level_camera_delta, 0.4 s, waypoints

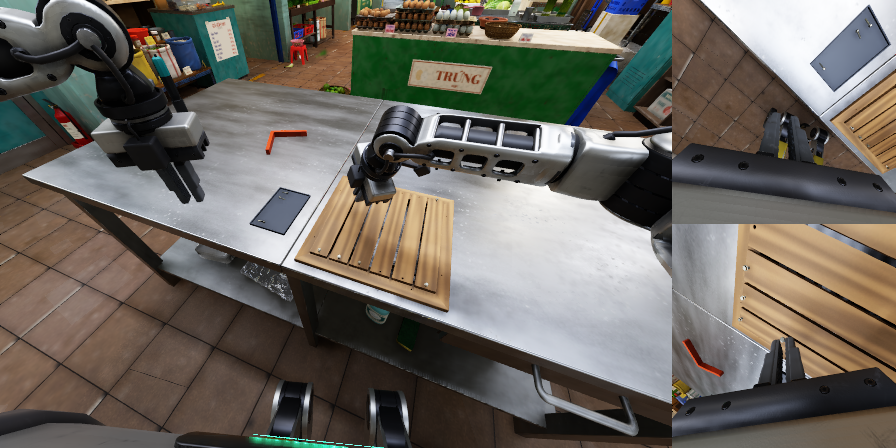R 54 351 403, -17 90 40, 24 44 -87, 6. L -242 252 291, 0 100 0, 98 0 18, 12. Base. Head 4 48. Camera 1183, 0 75 66, 100 0 0

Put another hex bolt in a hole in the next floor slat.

R589494519508469449498 B500500500 E499500
